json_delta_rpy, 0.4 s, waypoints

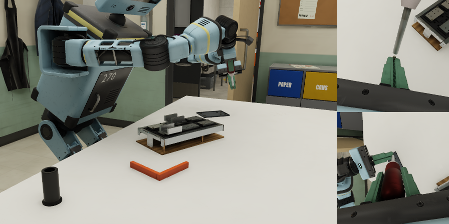R 580 167 286, 0 67 -74, 33 -70 -63, 34. L 576 277 178, 33 -59 -74, -94 -25 -23, 2. Base. Camera 851 -1163 422, -37 89 -25, 92 39 2

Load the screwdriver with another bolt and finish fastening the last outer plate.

{"right": {"position": {"x": -0.1, "y": -0.4, "z": 1.0}, "rotation": {"roll": 0.1, "pitch": 0.0, "yaw": 0.0}, "grip": 0.00}, "left": {"position": {"x": -0.2, "y": -1.5, "z": 2.8}, "rotation": {"roll": 0.0, "pitch": 0.1, "yaw": 0.1}, "grip": 0.00}, "base": {"forward": 0.0, "left": 0.1, "turn_left": 0.0}}
